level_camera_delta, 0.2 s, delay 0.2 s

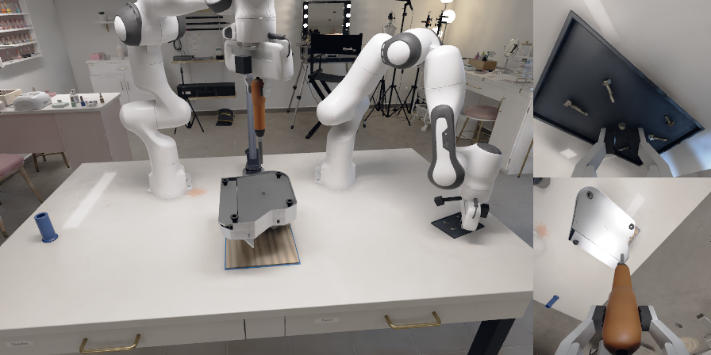R -23 180 788, 1 100 2, 67 1 -74, 35. L 673 680 922, 0 100 0, 43 0 90, 14. Camera 695, -1 47 88, 100 2 0

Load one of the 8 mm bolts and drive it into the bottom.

R500499500500500500490 L500500500500499500498
